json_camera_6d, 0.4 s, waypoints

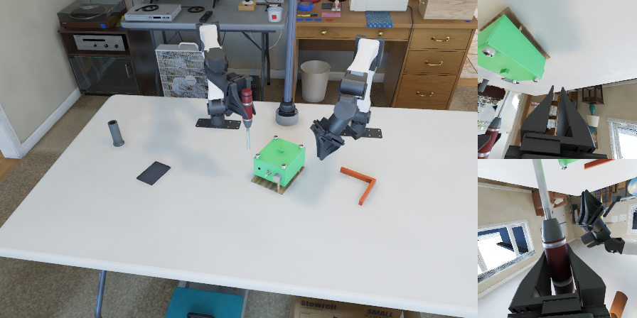R 34 -147 1268, 66 61 -44, 74 -42 52, 33. L 272 -10 1274, -57 75 34, 33 59 -74, 14. Camera 979, -5 -77 -64
{"right": {"position": [0.034, -0.147, 1.268], "rotation": [-0.127, 0.670, 0.731, 0.743, -0.424, 0.518], "gripper": 0.033}, "left": {"position": [0.272, -0.010, 1.274], "rotation": [0.754, 0.305, 0.582, 0.333, 0.587, -0.738], "gripper": 0.014}}

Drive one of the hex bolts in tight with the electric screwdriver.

{"right": {"position": [0.064, -0.134, 1.274], "rotation": [-0.148, 0.666, 0.731, 0.653, -0.490, 0.578], "gripper": 0.023}, "left": {"position": [0.272, -0.010, 1.274], "rotation": [0.754, 0.305, 0.582, 0.332, 0.587, -0.739], "gripper": 0.014}}
